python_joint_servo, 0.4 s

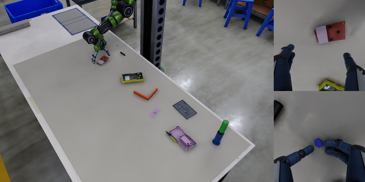R joints -36 9 70 -44 -69 -95, 488 -19 766, 4 -2 -100, -81 58 -5, 24, tips 0 -21 129, 12 20 131, -12 20 131. L joints 0 39 36 0 -116 0, 599 221 845, 0 1 -100, -100 0 0, 126, tips 0 75 145, 12 -74 147, -12 -74 147. Torso joints 717. Base. Camera 1226 1579 1995, -41 -56 -73, -81 59 0
right.servo_j([-0.628, 0.148, 1.215, -0.761, -1.196, -1.664])
right.gripper.move(0.024)
right.move_thumb(0.000, -0.021, 0.129)
right.move_index(0.012, 0.020, 0.131)
right.move_middle(-0.012, 0.020, 0.131)
left.servo_j([0.000, 0.683, 0.636, 0.000, -2.017, 0.001])
left.gripper.move(0.126)
left.move_thumb(0.000, 0.075, 0.145)
left.move_index(0.012, -0.074, 0.147)
left.move_middle(-0.012, -0.074, 0.147)
torso.move(0.717)
base.move(0.000, 0.000, 0.000)

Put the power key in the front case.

right.servo_j([-0.629, 0.151, 1.203, -0.764, -1.190, -1.656])
right.gripper.move(0.025)
right.move_thumb(0.000, -0.022, 0.129)
right.move_index(0.012, 0.021, 0.131)
right.move_middle(-0.012, 0.021, 0.131)
